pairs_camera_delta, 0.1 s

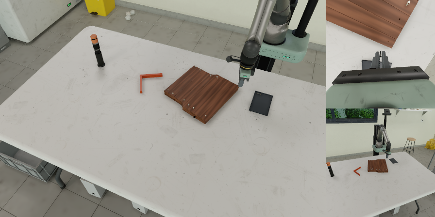R 403 -129 1383, 1 63 78, 22 -76 61, 6. Base. Camera 1849, -3 -63 -77

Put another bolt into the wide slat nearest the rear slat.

position x=-23 y=-17 z=+15 rotation rx=-2.0 ry=+7.0 rz=-5.7 grip=-6 | base forward=+0 left=+0 turn_left=+0.0
